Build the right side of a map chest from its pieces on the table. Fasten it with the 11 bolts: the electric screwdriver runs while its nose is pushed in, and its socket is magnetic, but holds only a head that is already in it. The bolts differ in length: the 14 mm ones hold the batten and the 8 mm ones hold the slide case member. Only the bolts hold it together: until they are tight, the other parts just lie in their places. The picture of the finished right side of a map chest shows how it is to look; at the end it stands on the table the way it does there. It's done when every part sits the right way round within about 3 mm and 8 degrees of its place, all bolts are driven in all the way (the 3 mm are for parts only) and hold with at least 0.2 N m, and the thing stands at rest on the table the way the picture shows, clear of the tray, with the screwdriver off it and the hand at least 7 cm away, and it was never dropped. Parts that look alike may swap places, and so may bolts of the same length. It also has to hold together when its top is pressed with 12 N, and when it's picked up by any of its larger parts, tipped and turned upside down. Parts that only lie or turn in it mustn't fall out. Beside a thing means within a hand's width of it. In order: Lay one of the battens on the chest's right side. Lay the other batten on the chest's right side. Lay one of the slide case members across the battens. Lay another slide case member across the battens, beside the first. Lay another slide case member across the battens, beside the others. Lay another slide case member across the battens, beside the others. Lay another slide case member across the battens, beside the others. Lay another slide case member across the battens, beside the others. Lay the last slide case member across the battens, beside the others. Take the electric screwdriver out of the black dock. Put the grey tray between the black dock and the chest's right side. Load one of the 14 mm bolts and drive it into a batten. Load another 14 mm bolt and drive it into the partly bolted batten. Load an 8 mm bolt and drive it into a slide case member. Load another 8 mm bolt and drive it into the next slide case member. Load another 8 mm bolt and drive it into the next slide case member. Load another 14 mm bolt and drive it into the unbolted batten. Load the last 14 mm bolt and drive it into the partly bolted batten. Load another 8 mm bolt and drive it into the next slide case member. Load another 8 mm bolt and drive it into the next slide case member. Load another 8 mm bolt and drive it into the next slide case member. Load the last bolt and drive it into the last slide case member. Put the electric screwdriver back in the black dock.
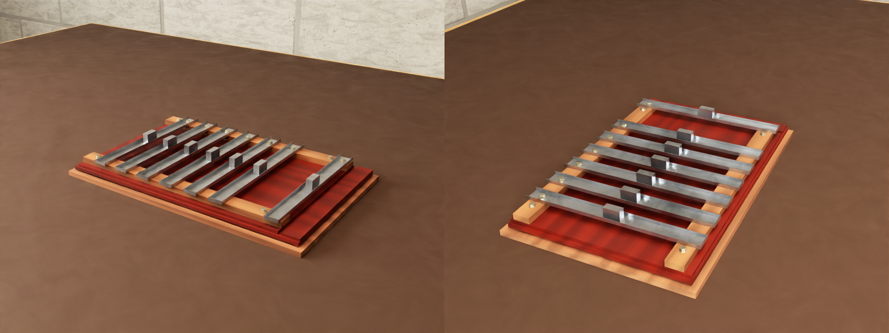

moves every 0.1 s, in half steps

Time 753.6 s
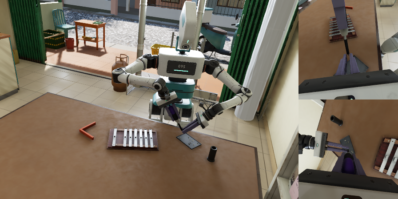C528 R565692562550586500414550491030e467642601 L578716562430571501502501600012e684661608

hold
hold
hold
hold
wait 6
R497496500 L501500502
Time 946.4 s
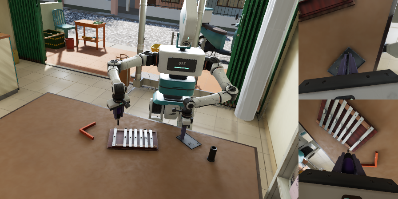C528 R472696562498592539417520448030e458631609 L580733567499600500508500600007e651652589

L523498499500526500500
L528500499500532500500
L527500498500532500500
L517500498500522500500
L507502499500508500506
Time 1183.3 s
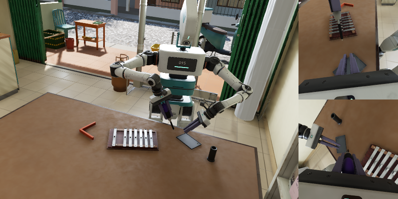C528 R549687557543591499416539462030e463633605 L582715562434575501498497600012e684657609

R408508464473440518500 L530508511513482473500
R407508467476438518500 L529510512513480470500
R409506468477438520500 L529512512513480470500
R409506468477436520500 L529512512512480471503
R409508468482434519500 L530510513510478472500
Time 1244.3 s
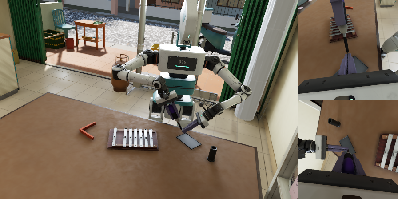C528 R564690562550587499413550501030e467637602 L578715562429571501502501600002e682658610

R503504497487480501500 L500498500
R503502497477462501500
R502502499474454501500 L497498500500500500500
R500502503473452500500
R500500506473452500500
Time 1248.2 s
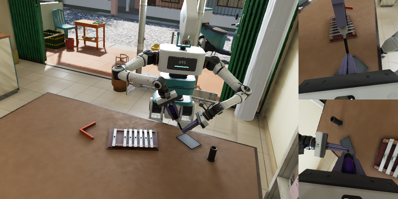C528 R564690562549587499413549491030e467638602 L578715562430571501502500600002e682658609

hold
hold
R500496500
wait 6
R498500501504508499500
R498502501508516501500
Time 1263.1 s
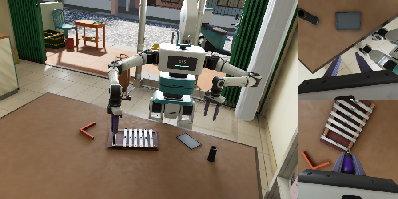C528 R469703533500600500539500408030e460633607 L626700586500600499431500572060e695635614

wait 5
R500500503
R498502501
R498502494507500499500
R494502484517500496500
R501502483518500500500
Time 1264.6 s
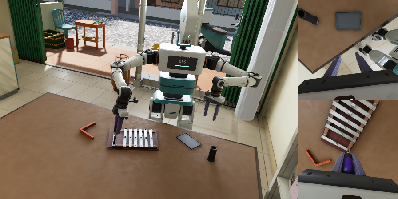C528 R473703534486599498539504408030e461632606 L625700586500600499431500572060e695635614

R481502524476498476500
R471500509491498468500
R471500491509500468500
R479500479520500477500
R493500477523498493500
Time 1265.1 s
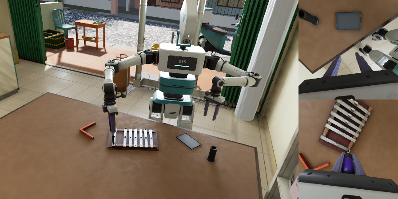C528 R466703535512599496538491408030e456633612 L625700586500600499431500572060e695635614

R504502478522498504500
R509500479521498509500
R518500487514498519500
R529500494506498532500
R525500505494498529500
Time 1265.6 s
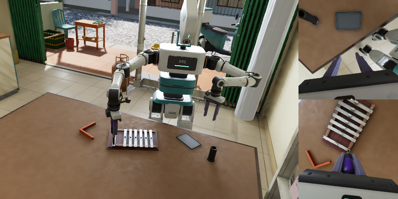C528 R470703530497599512539512409030e474631597 L625700586500600499431500572060e695635614

R516500515483500517500
R508502522479500510500e428492552
R500502521479500497500 Le500496497
R486500520480500483500
R481498509494500478500
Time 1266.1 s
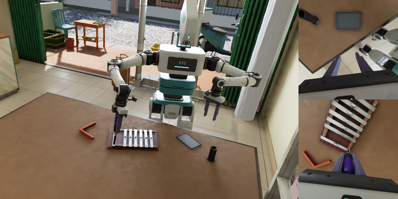C528 R472703535492599493539496408030e455630612 L625700586500600499431500572060e695635614

R485498492511500485500
R494498487516500494500
R499500493
hold
hold
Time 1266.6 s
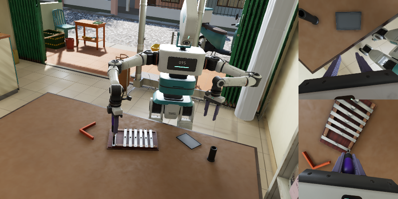C528 R469703534499600499539500408030e459631608 L625700586500600499431500572060e695635614

hold
hold
hold
R501502502
R501506502
R500512503
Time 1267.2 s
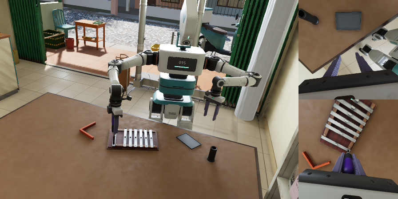C528 R470703534499600499539499408030e459631608 L625700586500600499431500572060e695635614

R500516503
hold
hold
hold
hold
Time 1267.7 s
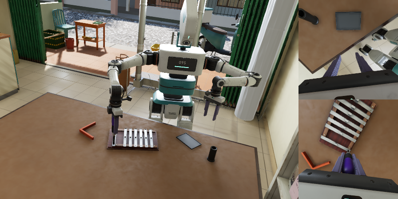C528 R470704534499600499539499408030e459631608 L625700586500600499431500572060e695635614

R500512503
hold
hold
hold
hold
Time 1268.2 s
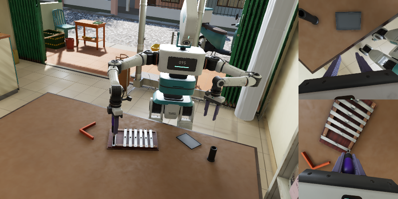C528 R470704534499600498539499408030e459631608 L625700586500600499431500572060e695635614

R501512502
hold
hold
hold
hold
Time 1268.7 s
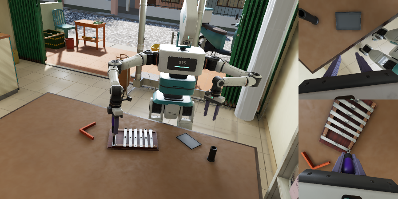C528 R470704534499600499539499408030e459631608 L625700586500600499431500572060e695635614

hold
hold
R503512503
hold
hold
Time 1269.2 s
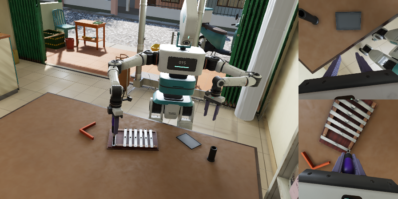C528 R470705534498600499539499408030e459631608 L625700586500600499431500572060e695635614

R500506503503500497500
R500498500
R500496500
hold
hold
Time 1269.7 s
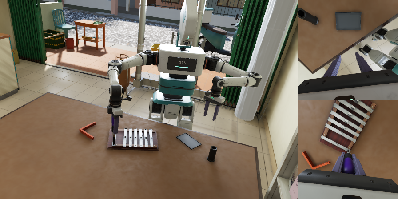C528 R470704534499600499539500408030e459631608 L625700586500600499431500572060e695635614

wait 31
R501504502
R501506502
R500512503
R501514504
R501514504
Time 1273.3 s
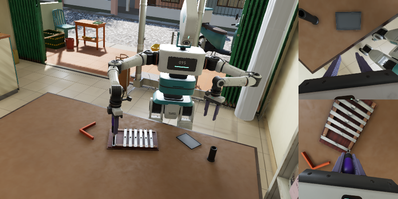C528 R470704534499600499539499408030e459631608 L625700586500600499431500572060e695635614

hold
hold
hold
hold
R501512504
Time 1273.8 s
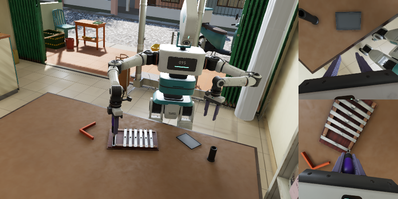C528 R470705534499600499539499408030e459631608 L625700586500600499431500572060e695635614

hold
hold
hold
hold
hold
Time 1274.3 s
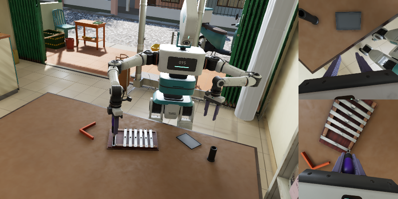C528 R470705534499600498539499408030e459631608 L625700586500600499431500572060e695635614

hold
hold
hold
hold
hold
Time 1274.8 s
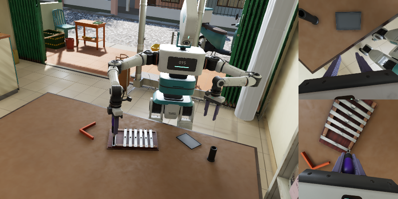C528 R470705534499600498539499408030e459631608 L625700586500600499431500572060e695635614

hold
hold
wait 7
R501506502
R502498499
R500496497
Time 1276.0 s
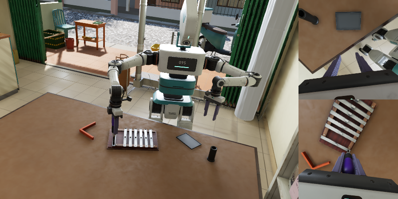C528 R470704534499600499539500408030e459631608 L625700586500600499431500572060e695635614

R502496499
R500498506492500499500
R497498518477500498500
R497500527465500496500
R497502530462500496500
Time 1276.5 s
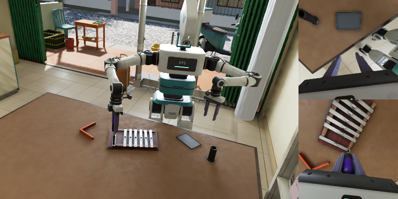C528 R469704537500599484539485409030e449631619 L625700586500600499431500572060e695635614

R497504527466500498500
R496504522469500498500
R497500518477500498500
R498492510489500499500
R500482506
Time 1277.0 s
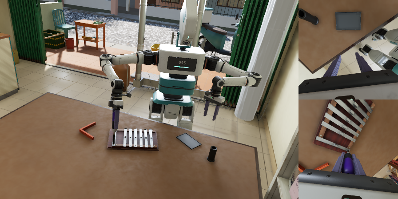C528 R469705543501592460539463416030e440632638 L625700586500600499431500572060e695635614

R501472504
R501464504
R501458502
R502464499
R500482500
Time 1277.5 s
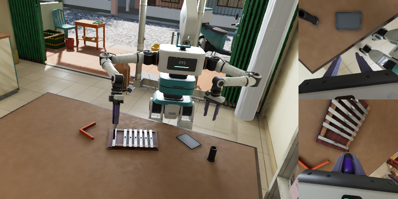C528 R469696544501592461539463416030e439630639 L625700586500600499431500572060e695635614

hold
hold
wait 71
R500496500
R503482500
R507466499
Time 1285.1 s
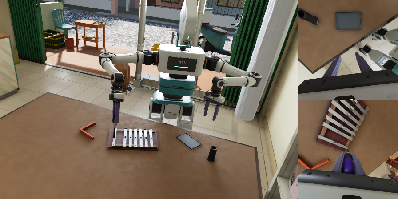C528 R469693544501592461539463416030e439629639 L625700586500600499431500572060e695635614

R528462489
R548470479
R550478475
R538482480
R522488489
